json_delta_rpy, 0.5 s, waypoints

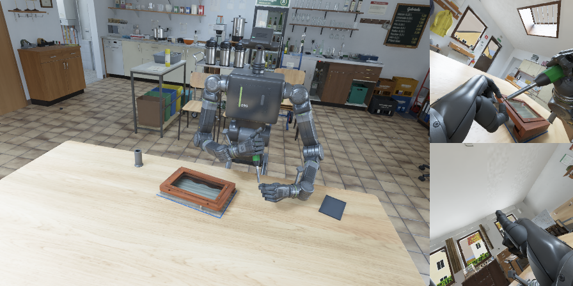R 315 108 278, -40 90 15, 77 24 59, 0, tips 66 95 79, 23 37 65, 5 32 60, -11 30 59, -28 35 68. L 420 98 97, -12 -98 -15, -92 17 -36, 4, tips 18 -33 106, 18 -61 107, 6 -43 73, -10 -41 65, -21 -39 58. Base. Camera 1392 79 779, -87 -17 -45, -23 97 7

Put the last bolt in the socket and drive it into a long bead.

{"right": {"position": {"x": 50.4, "y": -49.9, "z": 10.1}, "rotation": {"roll": -7.3, "pitch": 5.3, "yaw": -0.3}, "thumb": {"thumb_x": -1.5, "thumb_y": 0.9, "thumb_z": 0.1}, "index": {"index_x": 0.0, "index_y": 1.4, "index_z": -2.8}, "middle": {"middle_x": -0.3, "middle_y": 4.9, "middle_z": -4.2}, "ring": {"ring_x": -0.9, "ring_y": 3.4, "ring_z": -4.1}, "little": {"little_x": 0.7, "little_y": 0.8, "little_z": -3.6}}, "left": {"position": {"x": 3.2, "y": 38.4, "z": 12.1}, "rotation": {"roll": 11.0, "pitch": 0.1, "yaw": -1.1}, "grip": 0.05, "thumb": {"thumb_x": -0.1, "thumb_y": -0.6, "thumb_z": -0.3}, "index": {"index_x": -0.3, "index_y": 0.2, "index_z": 0.0}, "middle": {"middle_x": 0.1, "middle_y": -0.4, "middle_z": 1.2}, "ring": {"ring_x": 0.0, "ring_y": 0.0, "ring_z": 1.0}, "little": {"little_x": 0.8, "little_y": 0.0, "little_z": 1.2}}, "base": {"forward": 0.0, "left": -0.1, "turn_left": 0.0}}
